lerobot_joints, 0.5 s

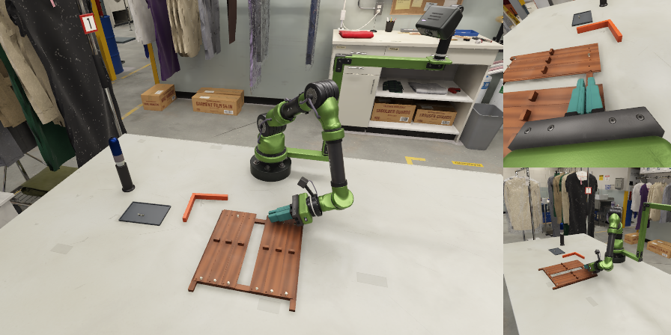R joints -44 48 -1 111 -76 95 -47, 309 67 36, 11 -91 -41, -99 -12 0, 6. Camera 987 174 691, -80 -21 -56, -24 97 -2
{"j1.pos": -43.7, "j2.pos": 47.7, "j3.pos": -1.3, "j4.pos": 110.6, "j5.pos": -76.3, "j6.pos": 94.6, "j7.pos": -46.8, "grip.pos": 6}

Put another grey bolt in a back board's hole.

{"j1.pos": -43.4, "j2.pos": 47.9, "j3.pos": -1.4, "j4.pos": 110.8, "j5.pos": -76.5, "j6.pos": 94.1, "j7.pos": -46.5, "grip.pos": 0}
